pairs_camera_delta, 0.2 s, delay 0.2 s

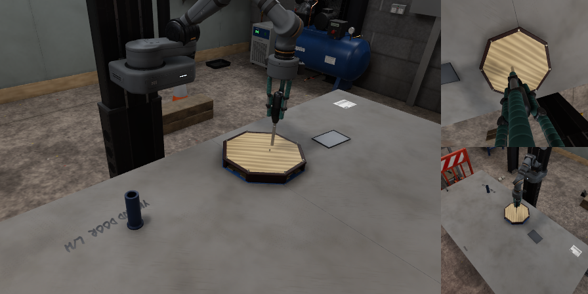R 200 -124 1194, -4 85 52, -40 46 -79, 36. Base. Camera 715, 4 -85 -52

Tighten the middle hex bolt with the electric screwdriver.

position x=-4 y=+9 z=+11 rotation rx=+0.5 ry=-0.2 rz=+0.4 grip=-9 | base forward=+0 left=+0 turn_left=+0.0
